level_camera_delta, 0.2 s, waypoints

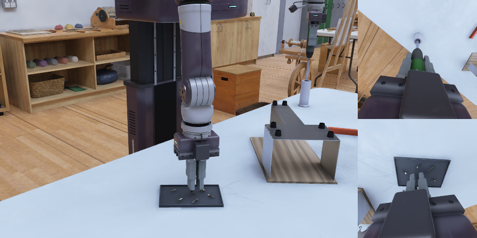R 42 431 804, 0 100 -1, -97 0 -26, 10. L 541 198 1577, 0 100 0, -20 0 -98, 32. Base. Camera 1231, 0 32 95, 100 -1 0

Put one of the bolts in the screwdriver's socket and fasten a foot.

R500500500 L500470500500500500490 B500500500
